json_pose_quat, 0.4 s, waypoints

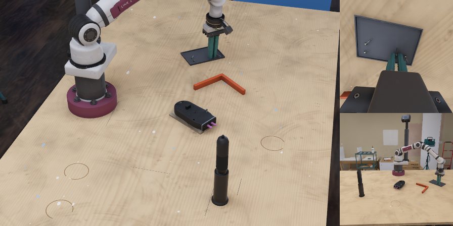R 339 400 16, -4 4 -100, 73 68 -1, 6. Camera 686 -1460 1160, -21 77 -60, 96 26 -1
{"arm": {"position": [0.339, 0.400, 0.016], "rotation": [0.026, -0.399, -0.916, -0.008], "gripper": 0.006}}

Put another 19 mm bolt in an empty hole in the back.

{"arm": {"position": [0.341, 0.390, 0.036], "rotation": [0.011, -0.410, -0.912, 0.010], "gripper": 0.000}}
